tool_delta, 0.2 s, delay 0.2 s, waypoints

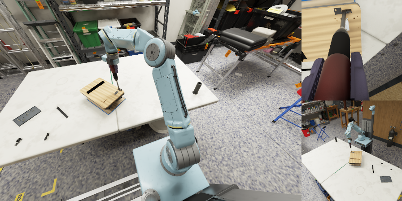R -228 398 564, -5 99 -12, 89 -1 -45, 34. Base. Camera 672, 0 78 62, 100 0 0

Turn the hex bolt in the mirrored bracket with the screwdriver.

R501502497498501500489 B500500500
